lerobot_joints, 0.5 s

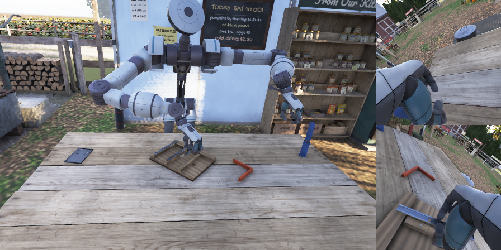R joints 86 39 -87 115 43 -56 40, 620 30 88, 0 -1 -100, 73 69 -1, 3, tips 24 40 133, 27 71 135, 9 56 79. L joints 102 96 -87 120 53 -63 65, 569 584 254, 0 0 -100, -87 -50 0, 13, tips 24 -35 134, 26 -82 136, 8 -55 93. Torso joints 483. Base. Camera 1658 -118 750, -90 10 -43, 9 100 5
{"right_j1.pos": 86.3, "right_j2.pos": 38.7, "right_j3.pos": -87.3, "right_j4.pos": 114.5, "right_j5.pos": 42.7, "right_j6.pos": -56.3, "right_j7.pos": 40.5, "right_grip.pos": 2, "right_thumb_x.pos": 23.7, "right_thumb_y.pos": 40.3, "right_thumb_z.pos": 133.5, "right_index_x.pos": 27.1, "right_index_y.pos": 71.2, "right_index_z.pos": 135.3, "right_middle_x.pos": 9.0, "right_middle_y.pos": 55.9, "right_middle_z.pos": 78.9, "left_j1.pos": 101.9, "left_j2.pos": 96.1, "left_j3.pos": -87.2, "left_j4.pos": 120.3, "left_j5.pos": 53.5, "left_j6.pos": -63.4, "left_j7.pos": 64.5, "left_grip.pos": 11, "left_thumb_x.pos": 24.2, "left_thumb_y.pos": -34.8, "left_thumb_z.pos": 133.5, "left_index_x.pos": 25.8, "left_index_y.pos": -81.6, "left_index_z.pos": 135.5, "left_middle_x.pos": 8.3, "left_middle_y.pos": -54.7, "left_middle_z.pos": 92.9, "t1.pos": 483.2, "forward.pos": 0.0, "left.pos": 0.0, "turn_left.pos": 0.0}

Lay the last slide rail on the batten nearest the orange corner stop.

{"right_j1.pos": 85.1, "right_j2.pos": 38.1, "right_j3.pos": -88.6, "right_j4.pos": 113.1, "right_j5.pos": 40.6, "right_j6.pos": -53.8, "right_j7.pos": 40.1, "right_grip.pos": 0, "right_thumb_x.pos": 24.9, "right_thumb_y.pos": 47.6, "right_thumb_z.pos": 130.5, "right_index_x.pos": 28.3, "right_index_y.pos": 64.3, "right_index_z.pos": 131.8, "right_middle_x.pos": 9.1, "right_middle_y.pos": 56.0, "right_middle_z.pos": 78.9, "left_j1.pos": 102.0, "left_j2.pos": 96.2, "left_j3.pos": -87.1, "left_j4.pos": 120.3, "left_j5.pos": 53.6, "left_j6.pos": -63.4, "left_j7.pos": 64.5, "left_grip.pos": 11, "left_thumb_x.pos": 24.2, "left_thumb_y.pos": -34.3, "left_thumb_z.pos": 133.9, "left_index_x.pos": 25.8, "left_index_y.pos": -81.5, "left_index_z.pos": 135.5, "left_middle_x.pos": 8.3, "left_middle_y.pos": -54.7, "left_middle_z.pos": 93.0, "t1.pos": 482.5, "forward.pos": 0.2, "left.pos": 0.0, "turn_left.pos": 0.0}
